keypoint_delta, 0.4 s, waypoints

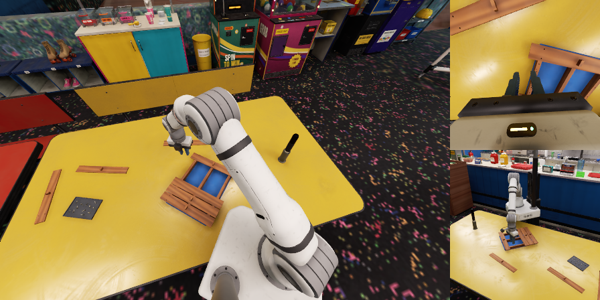R -220 677 458, 0 100 -1, 99 0 -16, 24. Base. Head 22 55. Camera 785, 0 82 57, 100 0 0

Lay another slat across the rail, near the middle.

R470525633496499495498500510 B500500500 E500500
